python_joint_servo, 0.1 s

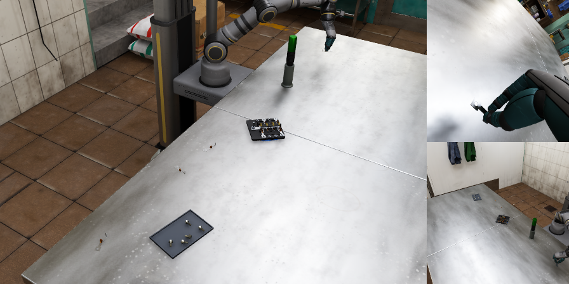R joints -30 43 31 56 -53 102 104, 464 284 60, -10 -4 -99, 60 -80 -2, 0, tips 13 31 105, 14 45 106, 5 37 59. Torso joints 310. Base. Camera 998 -1553 949, -41 68 -61, 85 53 1
arm.servo_j([-0.530, 0.752, 0.546, 0.974, -0.931, 1.779, 1.824])
arm.gripper.move(0.000)
arm.move_thumb(0.013, 0.031, 0.105)
arm.move_index(0.014, 0.045, 0.106)
arm.move_middle(0.005, 0.037, 0.059)
torso.move(0.310)
base.move(0.000, 0.000, 0.000)

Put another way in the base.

arm.servo_j([-0.486, 0.699, 0.565, 1.025, -0.958, 1.686, 1.670])
arm.move_thumb(0.013, 0.034, 0.104)
arm.move_index(0.014, 0.041, 0.105)
